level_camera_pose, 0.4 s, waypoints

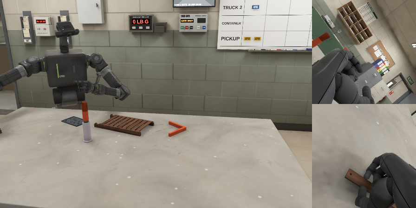R -889 613 1335, 0 100 0, 94 0 -34, 8, tips 18 31 106, 18 63 107, 6 45 63, -10 43 56, -22 42 51. L -501 373 1589, -86 -29 -42, -49 23 84, 18, tips 17 -23 106, 17 -70 108, 7 -44 74, -10 -40 66, -21 -39 59. Base. Camera 618, 0 31 95, 100 1 0
R278653584500600500594500466008t500500500i500500500m500500500r500500500l500500500 L375593647414471458451523584018t500500500i500500500m500500500r500500500l500500500 B500500500

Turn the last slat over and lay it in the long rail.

R286638590512599509592493461000t501506497i501494497l501499501 L369593645414471458451523584019l499500499
